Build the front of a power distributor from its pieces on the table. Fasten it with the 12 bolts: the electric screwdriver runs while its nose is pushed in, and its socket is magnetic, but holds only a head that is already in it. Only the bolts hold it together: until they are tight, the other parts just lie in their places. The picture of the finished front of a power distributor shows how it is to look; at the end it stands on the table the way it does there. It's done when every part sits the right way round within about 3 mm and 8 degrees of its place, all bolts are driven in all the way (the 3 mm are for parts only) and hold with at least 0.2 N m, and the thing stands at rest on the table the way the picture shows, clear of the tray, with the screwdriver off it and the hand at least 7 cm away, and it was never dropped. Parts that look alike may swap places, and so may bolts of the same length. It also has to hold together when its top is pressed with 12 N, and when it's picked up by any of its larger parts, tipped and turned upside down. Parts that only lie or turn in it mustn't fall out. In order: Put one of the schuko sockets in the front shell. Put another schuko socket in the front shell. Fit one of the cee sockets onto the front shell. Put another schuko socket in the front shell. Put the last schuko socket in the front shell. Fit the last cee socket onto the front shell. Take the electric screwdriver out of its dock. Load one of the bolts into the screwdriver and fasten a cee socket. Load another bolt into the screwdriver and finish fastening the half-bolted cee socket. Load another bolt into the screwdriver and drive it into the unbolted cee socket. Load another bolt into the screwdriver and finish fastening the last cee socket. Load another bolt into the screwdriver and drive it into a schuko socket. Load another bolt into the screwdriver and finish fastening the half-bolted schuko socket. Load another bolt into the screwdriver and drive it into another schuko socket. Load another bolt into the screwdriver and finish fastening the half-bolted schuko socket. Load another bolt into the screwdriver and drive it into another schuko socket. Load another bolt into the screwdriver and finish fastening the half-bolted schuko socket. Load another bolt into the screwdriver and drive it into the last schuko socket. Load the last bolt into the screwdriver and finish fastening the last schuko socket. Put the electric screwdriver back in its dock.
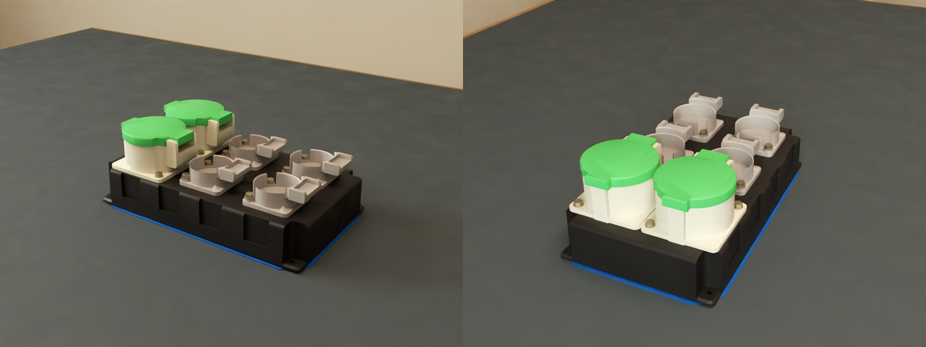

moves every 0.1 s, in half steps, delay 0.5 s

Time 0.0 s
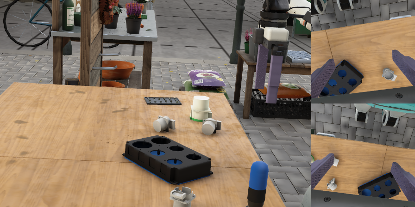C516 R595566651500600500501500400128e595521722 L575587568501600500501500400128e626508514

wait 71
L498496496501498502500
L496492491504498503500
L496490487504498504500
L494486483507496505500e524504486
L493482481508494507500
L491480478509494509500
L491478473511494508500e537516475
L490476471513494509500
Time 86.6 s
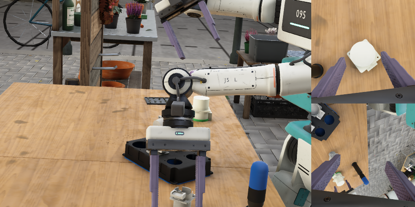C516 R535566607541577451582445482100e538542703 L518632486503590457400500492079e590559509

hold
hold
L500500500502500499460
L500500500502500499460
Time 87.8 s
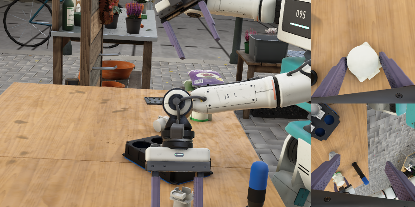C516 R535566607541577451582445482100e538542703 L518640482504591458400500492061e590562511

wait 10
L500498500
L500492500
L500480500
L501462502501498502500
L502450508501498506500
L502448517500500513500
L503454530501500520500e539478461
L504458540503498525500
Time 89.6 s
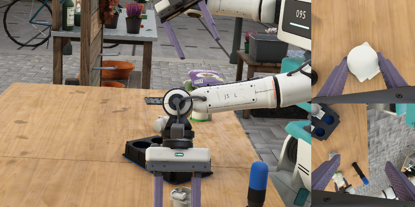C516 R535566607541577451582445482100e538542703 L518640482504591458400500492060e590562510

L506460548504498531500
L508466552506498535500
L509468554509498536500
L507468555510498533500
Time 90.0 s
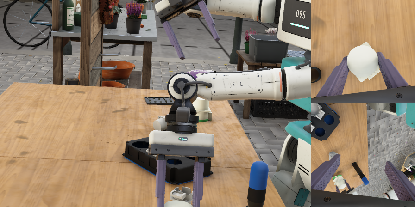C516 R535566607541577451582445482100e538542703 L518631484499591458400495492060e594559505

L505470555510498533500
L505470555511500535500
L507472555511500535500
L510472555511500535500
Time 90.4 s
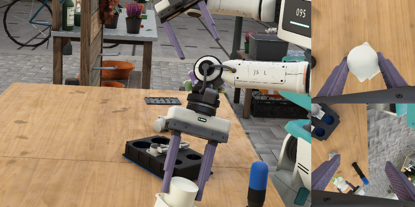C516 R535566607541577451582445482100e538542703 L520623494478589460404472490060e606556496

L508472556512500534500
L508472556513502531500
L509472554513502531500
L509472554514502533500
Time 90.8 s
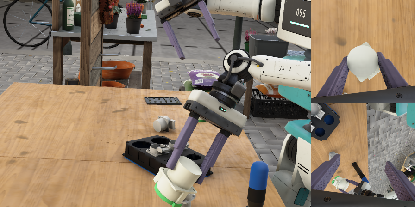C516 R535566607541577451582445482100e538542703 L521616506455583466415449486060e617557491

L510474555517502534500
L510476555516504532500
L509476554516504532500
L510474555516506532500e520514499
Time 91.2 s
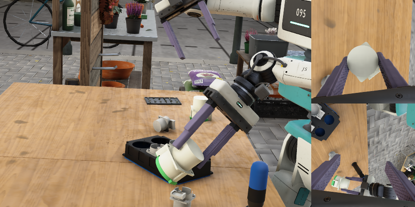C516 R535566607541577451582445482100e538542703 L523610518435572473431430481060e626559489

L511474555518506531500
L511474555518506531500
L511476555518508531500
L512478556520510530500
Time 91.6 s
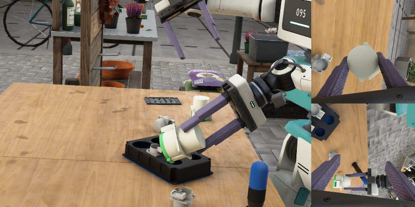C516 R535566607541577451582445482100e538542703 L525604530419556482450418473060e633562488

L512476556519510529500
L512476556519510529500
L514478556520512530500
L514480556520512530500
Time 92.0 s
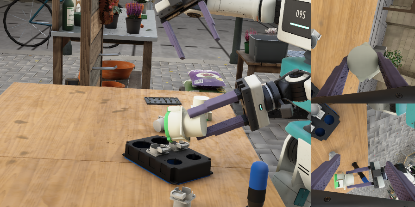C516 R535566607541577451582445482100e538542703 L528599542407537492469412463060e636566489

L517480556519512529500e501536520
L517480556518514527500
L516480555519516529500
L516482555519516529500
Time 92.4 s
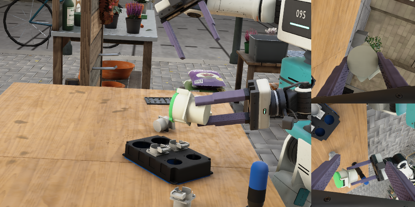C516 R535566607541577451582445482100e538542703 L530594554401516503485413452060e639573491

L517484556518516527500
L519484556519518524500
L520486555519520524500
L520488555518520527500
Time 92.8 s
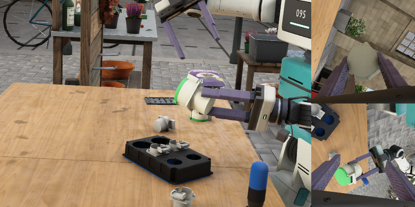C516 R535566607541577451582445482100e538542703 L534590567401493513498420441060e640581496

L518490554517518525500
L517494552515518522500
L517496543512518519500
L512496530509512513500
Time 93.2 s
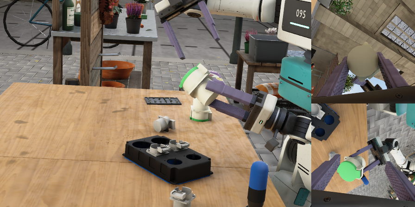C516 R535566607541577451582445482100e538542703 L538587579407471522505429429060e639590501

L506496517505508506500
L502496508502504504500
L501498502
hold
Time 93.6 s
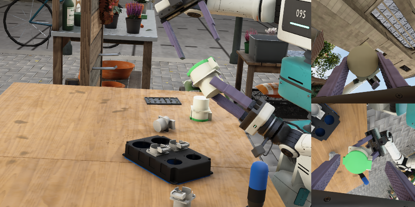C516 R535566607541577451582445482100e538542703 L542586590418452530506440420060e633596508

hold
hold
L500498500
hold
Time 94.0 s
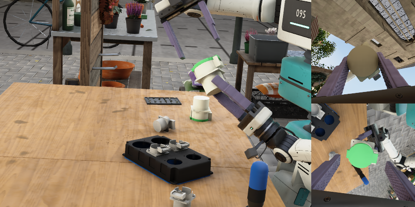C516 R535566607541577451582445482100e538542703 L544585595423445533504444417060e630598511

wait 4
R500502500
R504510496
R508520489
R513532482501500497500
R518538478e499512494
R520540477 Le496498500
R519534480e498514496
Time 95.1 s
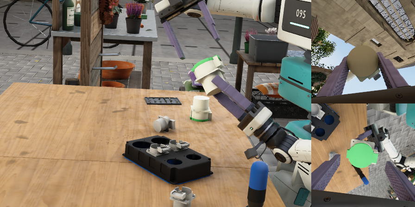C516 R535566607541577451582445482100e538542703 L544586595423445533504444417060e630598511

R513524487 Le497506499
R507506492e499502498
R504502498 L503496501501500502500e497492504
R500504500e502506499
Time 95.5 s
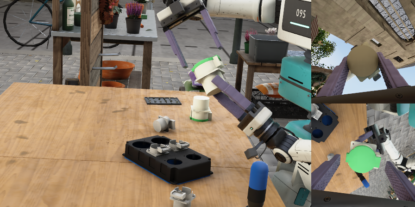C516 R538572603542577452581444482100e538545702 L544585594423445533504444417060e630597511

Le499492503
R502504499500500500460
R500500500500500500460
R500496500500500500460
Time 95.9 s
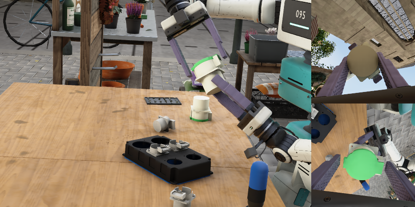C516 R541577600542577452581444482100e537546701 L544585594423445533504444417060e630599510

hold
hold
R500500500500500500460
R500500500500500500490 L500498500
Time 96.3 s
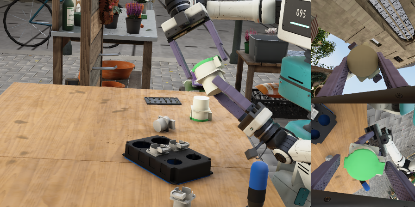C516 R541578600542577451581444482100e537548701 L544586595423445533504444417060e630598511

R500500500500500500490
R500500500500500500490
hold
hold
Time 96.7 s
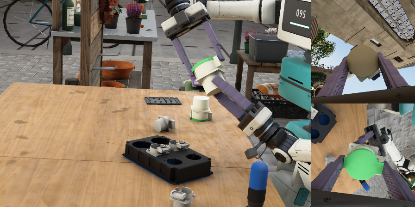C516 R541578600542577451581444482082e537548700 L544586594423445533504444417060e630598511

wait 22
L500500500500500500518
hold
hold
hold
R500500500
hold
R499494503 L504502500
R496488506e501490506 L510506497
R490484512 L516512492
R481482520503502501500 L518520487496498497500
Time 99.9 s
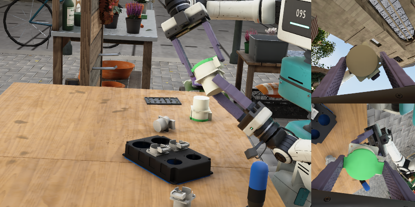C516 R541578600542577452581444482082e537548700 L544585594423445533504444417079e630598511

R476490528509506500500 L515522481491496491500
R469508533514512502500 L505520478486496485500
R467526537521516505500 L492520475481494480500
R467544541523518506500 L486516476478494478500
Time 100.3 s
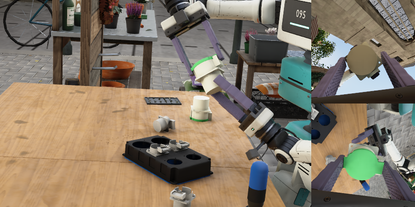C516 R540577601542577452581444482082e537547701 L545586594423445533504444417078e630598510

R467554541525520505500 L482514478474494475500
R464560540525520505500e504496512 L481514476474496475500
R464562540524522508500 L482516473474496475486
R464566540524522508500 L482518473474496475500
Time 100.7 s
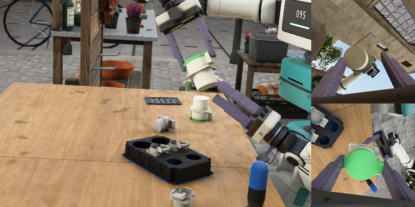C516 R534577607538581456580447472082e538544703 L547591590418455535502437422078e635595506

R464570540522522509500 L484520477474498475500
R461574539522522509500 L481520476474500475500
R461576539521522512500 L483522475474500475500
R465576537519522511500 L485522474474500475500
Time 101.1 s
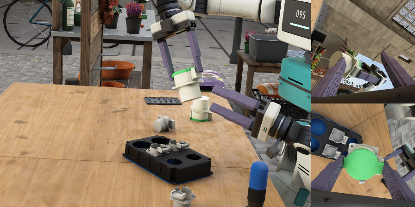C516 R527589616528590467577458451082e539543705 L543594584410478538491424435078e640587499

R470570535516518510500e501510502 L485524474472502476500
R478562527512514507500 L485522474472502476500
R484548517507510505500 L487524473474502475500
R493530508504504503500 L488524472476504474500e471444487
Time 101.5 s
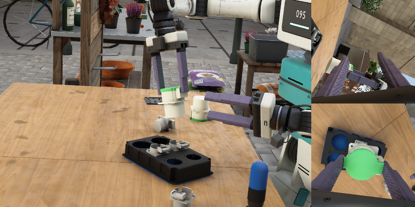C516 R518605625517597480569474433082e539545707 L539598579408503539477416451064e642578493

R497514504503502501500 L488526472476504474500
L488526470473506473500
R502500499500500500500 L488526472475506472500
L488524472476508474500
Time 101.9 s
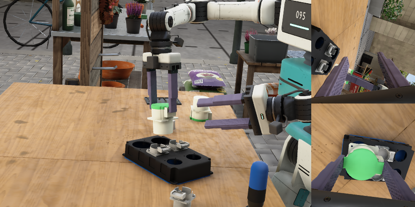C516 R512621632508599489561486422082e539548707 L536603574411526537461413469064e639569489

L490526471475508472500
L490524471475508472500
L491526473478510473500
L493526472480510472500
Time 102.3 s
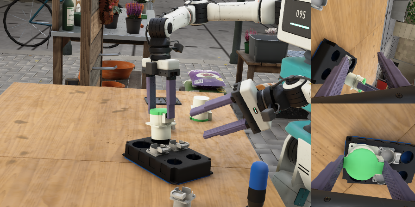C516 R512624632507599491560488421082e539550706 L533608568420549533444418487064e632558487

L493526472480510472500
L493526472478512473500
L493526472479512470500
L492524470480512472500
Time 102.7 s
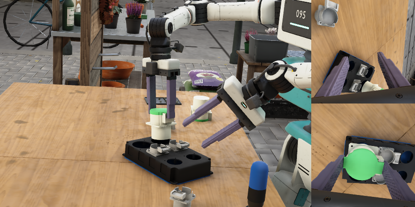C516 R512624632507599491560488421082e539550706 L530613562433569527429430505064e624548487

L492526470481512471500e447476528
L494526470481512471500
L492526470481514471500
L493528472483514470500
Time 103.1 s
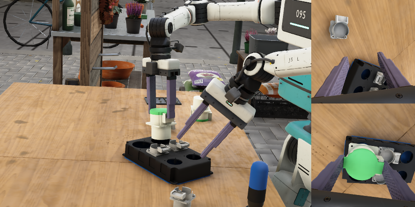C516 R512624632507599491560488421082e539550706 L528619555451585520417448521064e614540490

L493524472486512471500
L494522474488512475500
L495518480488510479500
L497512486491508487500
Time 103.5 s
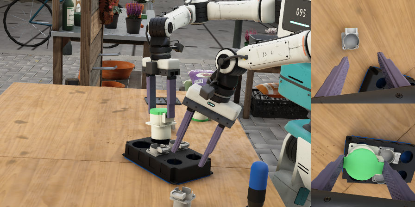C516 R512624632507599491560488421082e540549706 L526625549473596510411471535064e603536497

L497506490496504491500
L500504496
hold
hold
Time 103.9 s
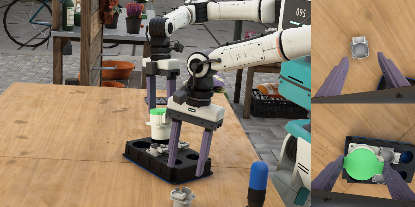C516 R512624632507599491560488421082e540549706 L525631543494600502411493546064e592537505

hold
hold
hold
hold
